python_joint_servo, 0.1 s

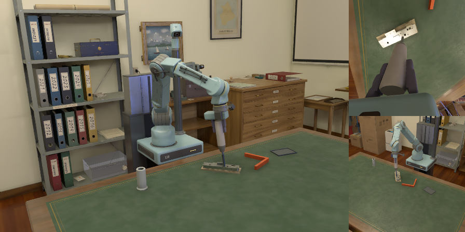R joints 32 36 52 92 -48 72 65, 595 29 207, 8 8 -99, 86 50 11, 37. Torso joints 423. Base. Camera 1635 -830 608, -84 49 -24, 51 86 -4
arm.servo_j([0.563, 0.621, 0.915, 1.605, -0.830, 1.251, 1.142])
arm.gripper.move(0.037)
torso.move(0.423)
base.move(0.000, 0.000, 0.000)

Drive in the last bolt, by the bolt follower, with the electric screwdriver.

arm.servo_j([0.682, 0.585, 0.979, 1.714, -0.749, 1.091, 1.158])
arm.gripper.move(0.027)
